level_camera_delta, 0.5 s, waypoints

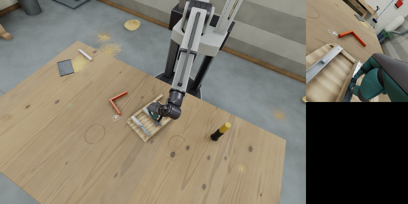R 62 897 474, 0 100 3, -67 -2 74, 0, tips 15 35 122, 16 63 122, 7 32 70, -8 28 64, -17 31 57. Base. Camera 943, 6 84 54, 100 -7 0

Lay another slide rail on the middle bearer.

R500504499500500500500t502511496i501488497m500500500r500500499l501499501 B500500500
